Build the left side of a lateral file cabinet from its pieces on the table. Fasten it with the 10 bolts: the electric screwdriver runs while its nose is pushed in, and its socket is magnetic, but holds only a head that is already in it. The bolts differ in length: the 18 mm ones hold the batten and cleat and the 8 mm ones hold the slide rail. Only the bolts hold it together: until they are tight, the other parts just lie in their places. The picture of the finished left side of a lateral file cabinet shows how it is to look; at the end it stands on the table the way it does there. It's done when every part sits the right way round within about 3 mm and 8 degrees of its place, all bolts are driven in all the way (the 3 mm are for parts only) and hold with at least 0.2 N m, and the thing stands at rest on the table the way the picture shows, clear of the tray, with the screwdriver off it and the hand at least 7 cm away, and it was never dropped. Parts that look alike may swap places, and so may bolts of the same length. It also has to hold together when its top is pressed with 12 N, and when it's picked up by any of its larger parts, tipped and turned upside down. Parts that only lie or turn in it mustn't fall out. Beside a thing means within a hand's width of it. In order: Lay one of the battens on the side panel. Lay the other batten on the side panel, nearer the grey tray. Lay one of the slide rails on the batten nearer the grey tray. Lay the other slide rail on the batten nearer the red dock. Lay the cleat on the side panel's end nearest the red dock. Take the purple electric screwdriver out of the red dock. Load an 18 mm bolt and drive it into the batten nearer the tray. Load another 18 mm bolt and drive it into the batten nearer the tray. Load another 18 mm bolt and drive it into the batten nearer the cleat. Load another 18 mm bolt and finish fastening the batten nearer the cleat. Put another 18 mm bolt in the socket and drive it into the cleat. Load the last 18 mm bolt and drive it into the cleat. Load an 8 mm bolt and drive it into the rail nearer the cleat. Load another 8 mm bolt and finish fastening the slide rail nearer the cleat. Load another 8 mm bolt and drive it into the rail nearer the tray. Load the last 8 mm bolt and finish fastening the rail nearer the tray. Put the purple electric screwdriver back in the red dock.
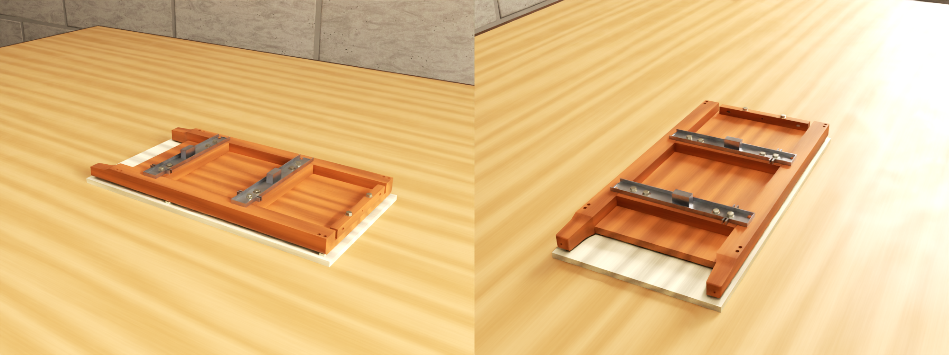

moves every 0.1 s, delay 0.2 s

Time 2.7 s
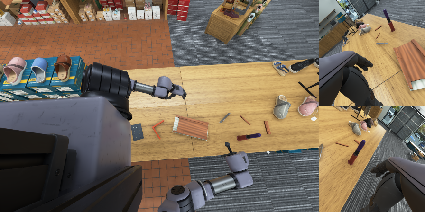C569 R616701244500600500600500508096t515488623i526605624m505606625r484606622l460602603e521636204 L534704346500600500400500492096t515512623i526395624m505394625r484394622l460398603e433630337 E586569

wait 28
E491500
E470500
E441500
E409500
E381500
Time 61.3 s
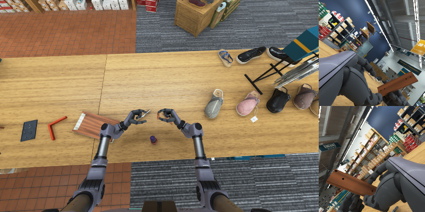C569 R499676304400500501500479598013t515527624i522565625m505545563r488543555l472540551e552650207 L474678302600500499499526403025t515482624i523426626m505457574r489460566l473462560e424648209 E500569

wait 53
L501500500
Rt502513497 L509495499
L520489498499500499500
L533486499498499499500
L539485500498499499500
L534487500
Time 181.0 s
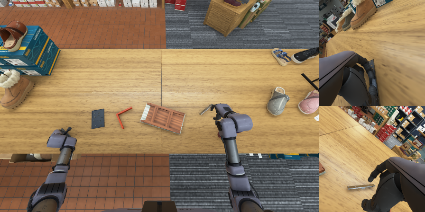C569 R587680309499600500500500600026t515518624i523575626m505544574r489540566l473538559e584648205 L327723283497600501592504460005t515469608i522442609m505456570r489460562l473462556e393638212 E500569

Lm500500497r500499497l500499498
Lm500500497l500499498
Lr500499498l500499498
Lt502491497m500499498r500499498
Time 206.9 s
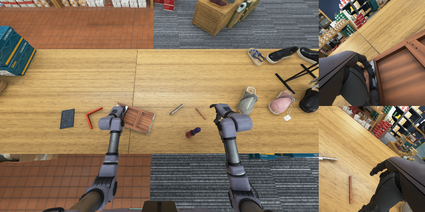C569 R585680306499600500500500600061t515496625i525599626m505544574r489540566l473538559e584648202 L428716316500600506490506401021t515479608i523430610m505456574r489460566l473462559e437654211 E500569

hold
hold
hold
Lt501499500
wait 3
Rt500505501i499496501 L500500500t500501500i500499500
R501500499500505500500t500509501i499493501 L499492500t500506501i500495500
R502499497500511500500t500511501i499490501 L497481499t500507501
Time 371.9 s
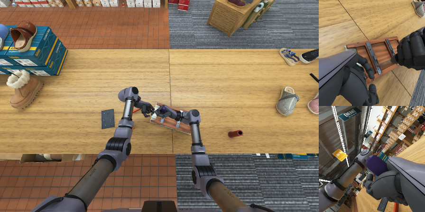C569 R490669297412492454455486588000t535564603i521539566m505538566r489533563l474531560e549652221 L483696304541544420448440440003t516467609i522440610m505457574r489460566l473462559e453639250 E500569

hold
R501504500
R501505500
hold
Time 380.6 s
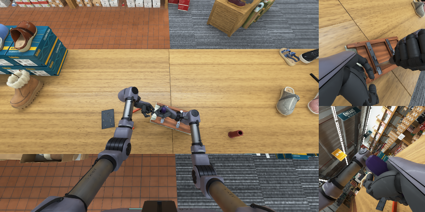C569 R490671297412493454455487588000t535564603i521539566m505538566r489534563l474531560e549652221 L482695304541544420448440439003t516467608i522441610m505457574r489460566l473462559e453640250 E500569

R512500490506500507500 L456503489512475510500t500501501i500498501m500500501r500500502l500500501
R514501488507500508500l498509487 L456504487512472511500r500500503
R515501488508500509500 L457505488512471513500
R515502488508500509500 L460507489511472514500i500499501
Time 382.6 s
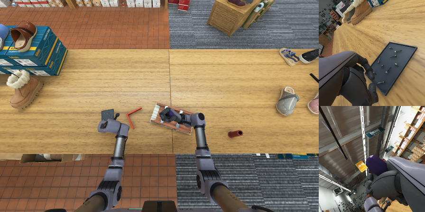C569 R496653287417480449462454580000t535564603i521539566m505538566r489533563l474531560e553653216 L405715289501600500598500482000t516465608i522442610m505457574r489460566l473462560e443654204 E500569

R492490503502500501500
R496494501
R498497500 L500500499
hold
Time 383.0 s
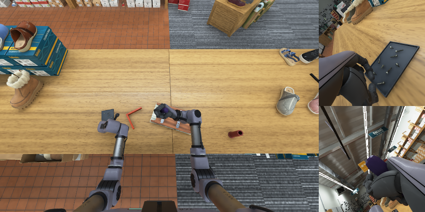C568 R490645289418480446461451578000t535564603i521539566m505538566r489533563l474531560e547653218 L405716289500600500598500482000t516465608i522442610m505457574r489460566l473462560e443654205 E500569

hold
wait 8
Rl498509486
Rm500509492
hold
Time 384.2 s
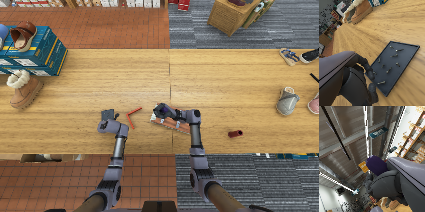C569 R489645289418480447461451578000t535564603i521539566m505538566r489533563l474531560e547653218 L405716289500600500598500482000t516465608i522442610m505457574r489460566l473462560e443654205 E500569

hold
Rl498509487
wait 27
Rr499508491 L500502501
Rl498509488 L499508504499500499500
L499514506498500498500
L498514506498500498500
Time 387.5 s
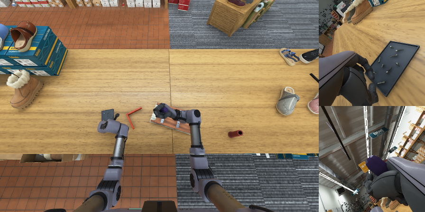C569 R489645289418480447461451578000t535564603i521539566m505538566r489533563l474531560e547653218 L405717289500600500598500482000t516465608i522442610m505457574r489460566l473462560e443654205 E500569

L498511504
L499507502
L500505500
Rm500509491
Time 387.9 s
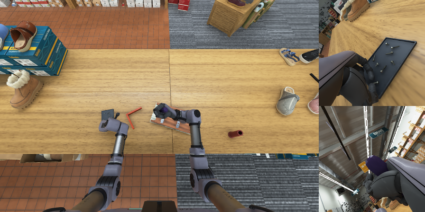C569 R489645289418480447461451578000t535564603i521539566m505538566r489534563l474531560e547653218 L404722291503600498598497482000t516464608i522442610m505457574r489460566l473462560e442654209 E500569

L501503498
Lt499499501i500501501
Lt499496501i499504501
Rl498509487
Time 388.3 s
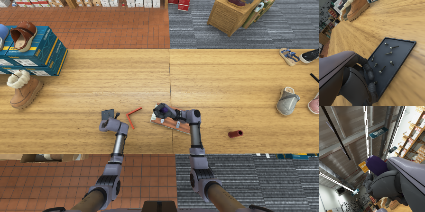C569 R489645289418480447461451578000t535564603i521539566m505538566r489534563l474531560e547653218 L404723292503600498598497482000t516464608i522443609m505457574r489460566l473462560e442654210 E500569

Lt500496500i500504500
Lt500497500i500504500
Rr499508490 L501502498t500501500i500500501
L501501498t500499499i500502499r500500499l500500499
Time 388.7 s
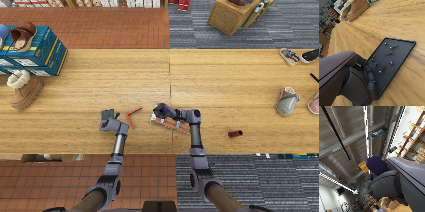C568 R489645289418480447461451578000t535564603i521539566m505538566r489534563l474531560e547653218 L404723292502600498598497482000t516460608i521447609m505457574r489460566l473462560e442654210 E500569

L501500497t501497498i500503498m500500497r500500497l500500497
L501497498
L500493499i500504498m500500497r500500497
L500490500i500503498m500500497r500500497l500500498
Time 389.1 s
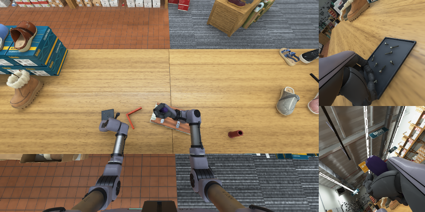C569 R488644290418480447462451578000t535564603i521539566m505538566r489534563l474531560e545651219 L403721293503600498598497481000t515460607i521448609m505457573r489460565l473462559e440653211 E500569

L499493501m500500497
Li500503498m500500497r500499498l500499498
hold
Lr500499499
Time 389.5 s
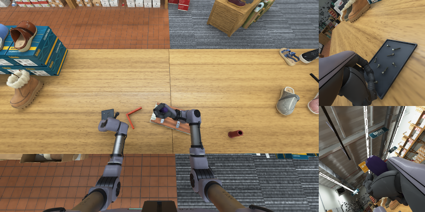C569 R488643290418480447462451578000t535564603i521539566m505538566r489534563l474531560e544651219 L403718293503600498598497481000t516460607i521448609m505457569r489460561l473462556e440653210 E500569

hold
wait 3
R500499500 L502498500500501499500
R500498500 L508490502502502499500
R500496501 L517483504506504498500
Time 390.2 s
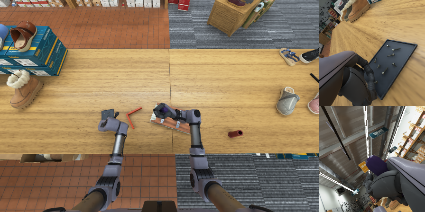C569 R489645289418480447461451578000t535564603i521539566m505538566r489534563l474531560e547653218 L404719291503600498598497482000t516460607i521449609m505457567r488459560l473461555e442654209 E500569

L529479506514509494500
L538478506521513490500
L543480506524515488500
L544484508524516486500
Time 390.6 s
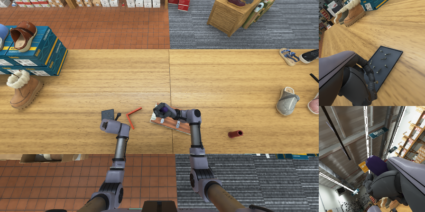C568 R489644290418480446461451578000t535564603i521539566m505538566r489534563l474531560e547653218 L414712294510599512596494471000t516460607i521449609m505457567r488459560l473461555e446654203 E500569

L547485511524517484500
L547487512523517482500
L547488512522517481500
L547488512521516480500
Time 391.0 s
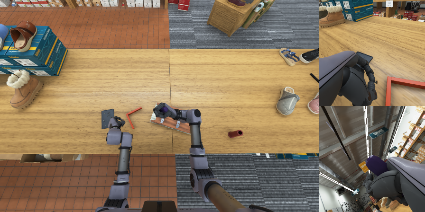C569 R488643290418480447462451578000t535564603i521539566m505538566r489534563l474531560e544651219 L433703300535585539584490447000t515460607i521449609m505457567r488459560l473461555e451651190 E500569

L547489512519516478500
L547491512518516477500
L546492512516516478500i500503498
L544493512514515478500
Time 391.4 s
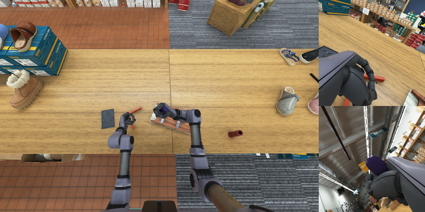C569 R489644289418480447461451578000t535564603i521539566m505538566r489534563l474531560e546653218 L456699305567557548565486425000t515460607i521449609m505457567r488459560l473461555e456651185 E500569

L546493512512515478500
L547494512510514479500
L538495509507509486500
L527497506
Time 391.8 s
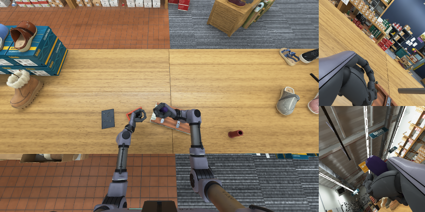C569 R488643290418480447462451578000t535564603i521539566m505538566r489534563l474531560e544651219 L475693311589523539543486411000t515459607i521449609m505457567r488459560l473461555e449652192 E500569

L515501502501502498500t500498500
L508502501
hold
Li500503498
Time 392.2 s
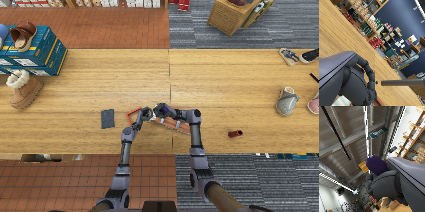C569 R489644289418480447461451578000t535564603i521539566m505538566r489534563l474531560e546653218 L487693311593512535537487408000t515459607i521449609m505457567r488459560l473461555e453653197 E500569

hold
hold
hold
Rm500509492
hold
hold
hold
Rr499507489
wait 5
Rr499508490
Li500504498
hold
Lt501498499
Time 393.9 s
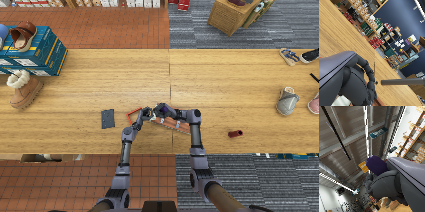C569 R489644289418480447461451578000t535564603i521539566m505538566r489533562l474531560e547653218 L488693312593512535536487408000t515459608i521449609m505457567r488459560l473461555e453653197 E500569

Lt501497499
Rm500509491
hold
hold
hold
Rr499508491
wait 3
L500500500499500500500
L502500501496499499500
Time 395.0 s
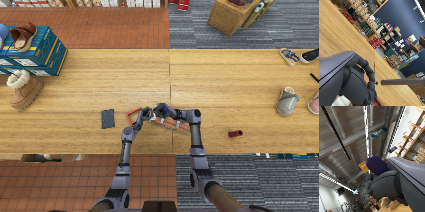C569 R489644289418480447461451578000t535564603i521539566m505538566r489533563l474531560e547653218 L488693312593512535536487408000t515459608i521449609m505457567r488459560l473461555e453653197 E500569

L504499502494499498500
L504497501
L502497500
L501498499
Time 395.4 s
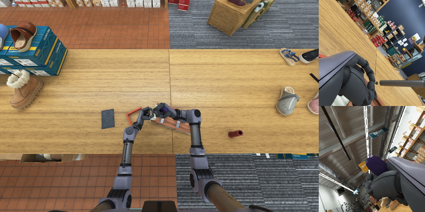C569 R489644289418480447461451578000t535564603i521539566m505538566r489533563l474531560e547653218 L489693312593513535537481409000t515459608i521449609m505457567r488459560l473461555e456653197 E500569

L501498499
hold
L500498499
hold
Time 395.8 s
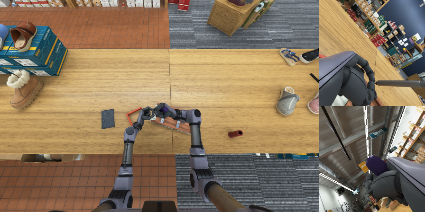C569 R489644289418480447461451578000t535564603i521539566m505538566r489533563l474531560e547653218 L489692312593513535537481409000t515459608i521449609m505457567r488459560l473461555e457653196 E500569

Rm500509492 L500499500499501500500
L500500501498505502500
L499500502497509503500
R499500500501499500500 L499499502496511503500
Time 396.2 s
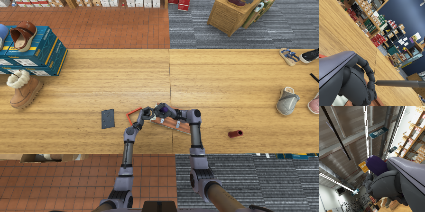C569 R488643290418480447462451578000t535564603i521539566m505538566r489533563l474531560e544651219 L488690312593513533535480409000t515459608i521449609m505457567r488459560l473461555e455651197 E500569

L500498501496512503500
R500499500 L500499501496512504500
L500500502496512504500
L500499502497512503500
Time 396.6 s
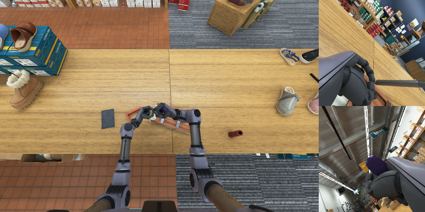C569 R489644289418480446461450577000t535564603i521539566m505538566r489533563l474531560e546653218 L489692311597520517521476405000t515459608i521449609m505457567r488459560l473461555e454653201 E500569

L500498501497512503500
L500499501496511504500
L501500502496511504500
L501500502496512503500i500504497
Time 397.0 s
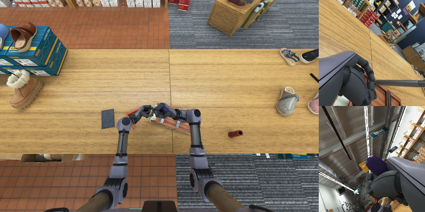C569 R489644289418480446461450577000t535564603i521539566m505538566r489533563l474531560e546653218 L489692311597525498506472404000t515459608i521449609m505457567r488459560l473461555e450654208 E500569

L500498502496512503500
L500499502497512504500
L500500502497512503500
L500499502496512503500t502498499
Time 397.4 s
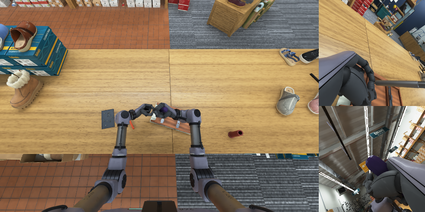C569 R489644289418480446461450577000t535564603i521539566m505538566r489533563l474531560e546653218 L489691311594529480491466406000t515459608i521449609m505457567r488459560l473461555e448653216 E500569

L500498501496511504500
L501499501497511504500
L501501501497512503500
Rm500509491 L501499502496512503500
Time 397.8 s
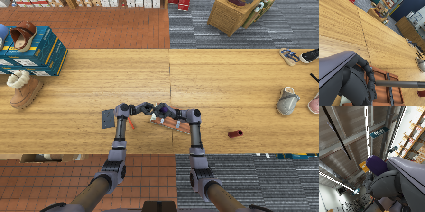C569 R489644289418480446461450577000t535564603i521539566m505538566r489533563l474531560e546653218 L489691311587532463477460411000t515459608i521449609m505457567r488459560l473461555e447651226 E500569

L500498502496512504500
L501499501496511504500
L501500501496511504500
L501499501497512504500
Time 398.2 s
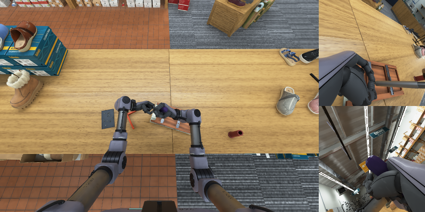C569 R489644289418480446461450577000t535564603i521539566m505538566r489533563l474531560e546653218 L489691310578533446464454419000t515459608i521449609m505457567r488459560l473461555e447648236 E500569

L501498501497512503500
L501500501497512503500
L501501501496512504500
L501499501496512504500
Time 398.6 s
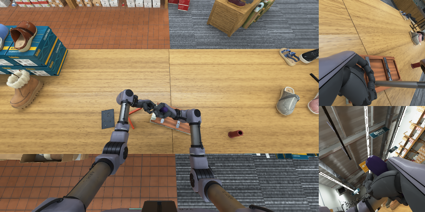C569 R489644289418480446461450577000t535564603i521539566m505538566r489533563l474531560e546653218 L489691310565533432453448429000t515459608i521449609m505457567r488459560l473461555e449643246 E500569

L501498501497510503500
L500500501
L499502500500502501500
L499503500
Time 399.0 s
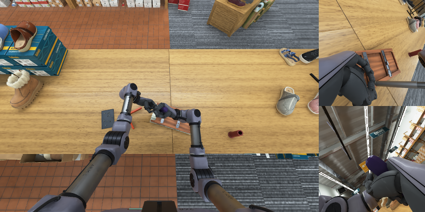C569 R489643289418480446461450577000t535564603i521539566m505538566r489533563l474531560e546653218 L489691310552532421445442440000t515459608i521449609m505457567r488459560l473461555e451635257 E500569

Lt501497499
L500501501
hold
hold
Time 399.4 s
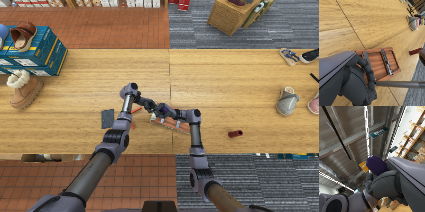C569 R489644289418480446461450577000t535564603i521539566m505538566r489533563l474531560e546653218 L489692310552533421445442440000t515459608i521449609m505457567r488459560l473461555e451634258 E500569

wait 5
R500500500500500499500
Rl498509486 L500500500500499500500
L499500500502494498500
L498500500505488496500
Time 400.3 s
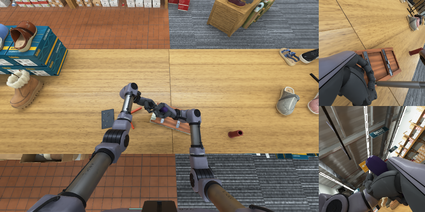C569 R489644289418480446461451578000t535564603i521539566m505538566r489533563l474531560e546653218 L488692310552533421445442440000t515459608i521449609m505457567r488459560l473461555e451634259 E500569

Rl498509487 L497501499506485495500
R500499500 L498501498506484495500
L498501498506484495500
L499501498506484495500
